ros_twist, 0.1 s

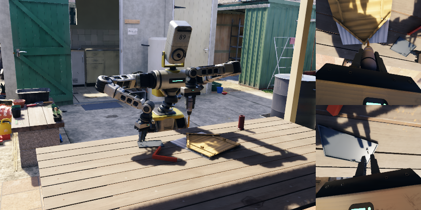R 295 -313 42, -23 -8 -97, 35 -94 0, 13. L 309 -14 213, 0 0 -100, 0 -100 0, 32. Base. Camera 1786 -891 666, -88 40 -25, 41 91 3

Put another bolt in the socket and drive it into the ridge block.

right_twist: {linear: {x: 0.001, y: 0.000, z: -0.042}, angular: {x: 0.00, y: 0.00, z: 0.00}}
right_gripper: {position: 0.016}
left_twist: {linear: {x: 0.000, y: 0.000, z: 0.000}, angular: {x: 0.00, y: 0.00, z: 0.00}}
left_gripper: {position: 0.022}
cmd_vel: {linear: {x: 0.000, y: 0.000}, angular: {z: 0.00}}
